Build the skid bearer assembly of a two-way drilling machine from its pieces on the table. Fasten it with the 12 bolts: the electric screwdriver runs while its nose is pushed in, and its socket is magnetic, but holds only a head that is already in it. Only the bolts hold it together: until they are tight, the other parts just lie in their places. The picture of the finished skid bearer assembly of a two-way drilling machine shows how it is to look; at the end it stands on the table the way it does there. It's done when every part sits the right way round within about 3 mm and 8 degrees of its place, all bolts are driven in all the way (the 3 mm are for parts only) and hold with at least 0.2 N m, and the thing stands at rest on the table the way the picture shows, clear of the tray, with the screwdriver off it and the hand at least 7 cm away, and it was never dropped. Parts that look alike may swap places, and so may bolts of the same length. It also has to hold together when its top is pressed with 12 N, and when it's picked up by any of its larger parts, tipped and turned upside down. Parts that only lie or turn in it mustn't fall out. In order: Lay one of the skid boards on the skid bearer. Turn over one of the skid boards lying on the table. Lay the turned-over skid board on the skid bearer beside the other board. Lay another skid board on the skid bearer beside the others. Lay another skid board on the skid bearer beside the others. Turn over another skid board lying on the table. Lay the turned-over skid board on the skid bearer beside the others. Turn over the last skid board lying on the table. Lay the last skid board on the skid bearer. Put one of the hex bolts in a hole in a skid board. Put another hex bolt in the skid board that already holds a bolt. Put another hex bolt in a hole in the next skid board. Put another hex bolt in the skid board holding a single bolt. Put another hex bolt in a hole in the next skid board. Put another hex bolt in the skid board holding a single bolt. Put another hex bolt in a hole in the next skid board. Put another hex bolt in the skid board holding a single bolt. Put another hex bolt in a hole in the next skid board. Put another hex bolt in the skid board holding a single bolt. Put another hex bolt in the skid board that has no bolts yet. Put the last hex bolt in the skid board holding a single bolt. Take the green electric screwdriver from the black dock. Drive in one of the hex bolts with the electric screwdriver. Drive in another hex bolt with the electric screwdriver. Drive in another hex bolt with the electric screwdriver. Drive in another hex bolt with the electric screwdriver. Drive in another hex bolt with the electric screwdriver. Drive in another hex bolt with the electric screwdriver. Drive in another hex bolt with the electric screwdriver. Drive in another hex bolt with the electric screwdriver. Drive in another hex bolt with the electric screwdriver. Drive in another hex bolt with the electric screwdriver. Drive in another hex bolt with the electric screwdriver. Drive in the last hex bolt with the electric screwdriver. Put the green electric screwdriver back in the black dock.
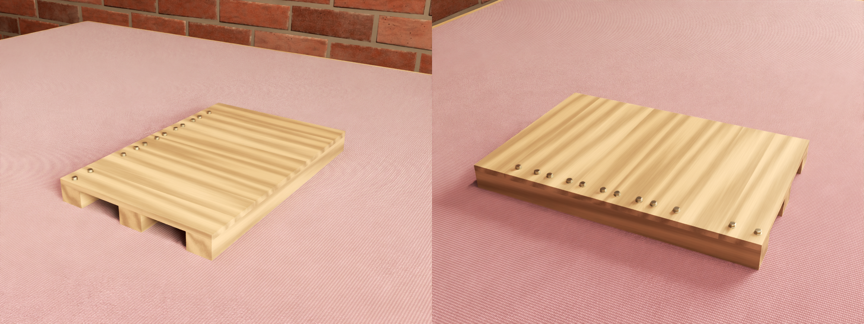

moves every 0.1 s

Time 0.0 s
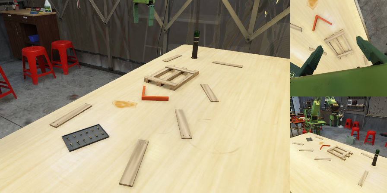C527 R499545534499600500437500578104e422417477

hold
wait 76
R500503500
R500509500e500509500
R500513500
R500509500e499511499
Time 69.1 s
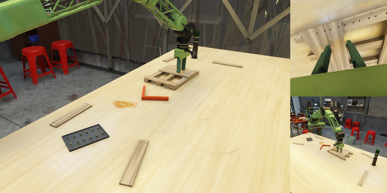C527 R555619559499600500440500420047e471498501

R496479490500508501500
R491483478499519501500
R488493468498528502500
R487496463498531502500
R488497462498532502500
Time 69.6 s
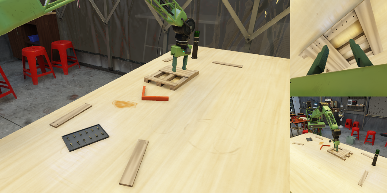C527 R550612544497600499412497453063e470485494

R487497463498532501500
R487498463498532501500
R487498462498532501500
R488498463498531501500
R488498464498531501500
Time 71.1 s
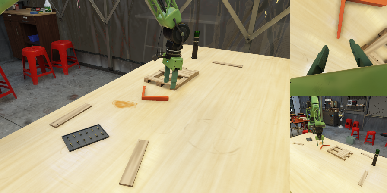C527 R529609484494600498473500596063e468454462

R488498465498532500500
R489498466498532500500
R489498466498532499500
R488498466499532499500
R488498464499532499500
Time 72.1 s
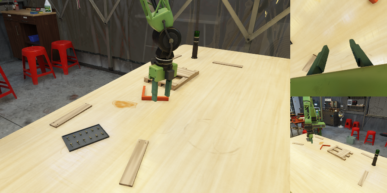C527 R516607448496600499580504560063e466441438

R488497466499531499500
R489498466499532499500
R489498466500532499500
R489498466500532499500
R490498468499530499500
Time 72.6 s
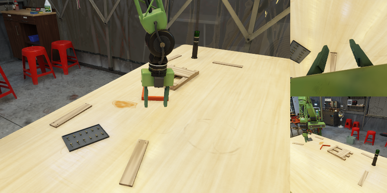C527 R509605430498600500600502504063e465437425

R490499471499528499500
R492499477500522499500
R495499487500512499500
hold
hold
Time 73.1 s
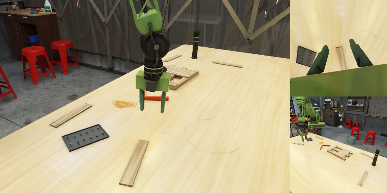C527 R507605422499600500598501478063e464435418

hold
hold
B494496498
B483487493
B470478488
B463473484
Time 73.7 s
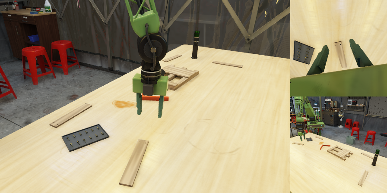C527 R503605412499600500597501476063e460435409

B465473485
B473479489
B486489494
hold
hold
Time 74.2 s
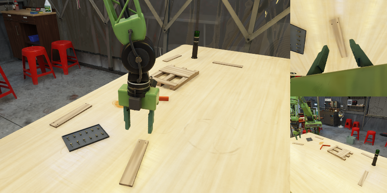C527 R496605393499600500596501473063e452435391

hold
hold
hold
hold
hold
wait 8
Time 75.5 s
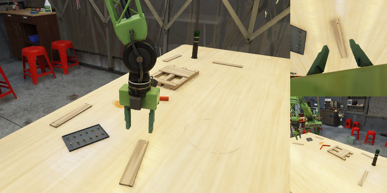C527 R496605393499600500596501473063e452435391

R500503500
R500512500
R499522501500499500500
R499529501
R498531501500499500500
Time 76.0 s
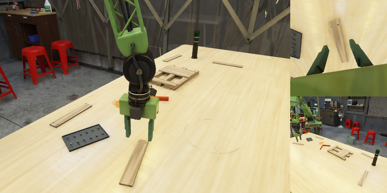C527 R495615394499600500597501474063e458441392

R499529500500499500500
R499524500
R500518500
R500514500
hold
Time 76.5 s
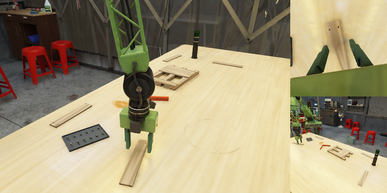C527 R495626394499600500597501475063e465450392

hold
hold
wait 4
R500501500
R500503500
R500505500
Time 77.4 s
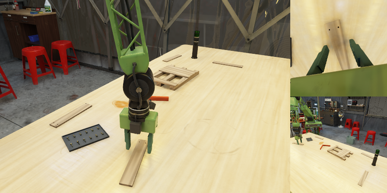C527 R495626394499600500597501475063e465451392

R500506500500499500500
R501505500
R501504500
R500503500
R499503500
